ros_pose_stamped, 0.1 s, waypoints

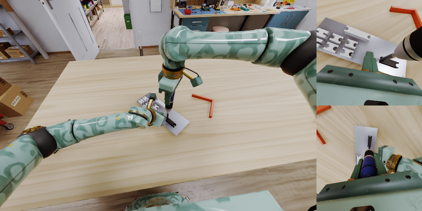R 483 -92 178, 1 0 -100, -84 55 -1, 33. L 511 -63 30, 51 -48 -71, -69 -73 0, 0. Base. Camera 179 -9 520, 62 -8 -78, -12 -99 0
right_pose: {position: {x: 0.4835, y: -0.0925, z: 0.1784}, orientation: {x: -0.475, y: 0.880, z: -0.001, w: 0.004}}
right_gripper: {position: 0.0330}
left_pose: {position: {x: 0.5113, y: -0.0631, z: 0.0301}, orientation: {x: 0.860, y: -0.342, z: 0.352, w: 0.141}}
left_gripper: {position: 0.0000}
base: {forward: 0.0000, left: 0.0000, turn_left: 0.000}

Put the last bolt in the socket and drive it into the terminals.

right_pose: {position: {x: 0.4830, y: -0.0933, z: 0.1701}, orientation: {x: -0.476, y: 0.880, z: 0.000, w: 0.002}}
right_gripper: {position: 0.0230}
left_pose: {position: {x: 0.5118, y: -0.0632, z: 0.0205}, orientation: {x: 0.860, y: -0.342, z: 0.352, w: 0.141}}
left_gripper: {position: 0.0002}
base: {forward: 0.0001, left: 0.0006, turn_left: 0.000}
